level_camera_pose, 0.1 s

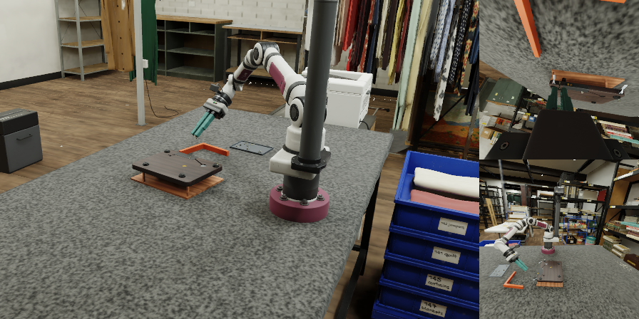R -133 483 1522, -54 66 -52, 75 11 -65, 6. Camera 587, 2 36 93, 100 -4 0
R467621630446566448575511435006

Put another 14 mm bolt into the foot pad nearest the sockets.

R455620623437546438573506431006
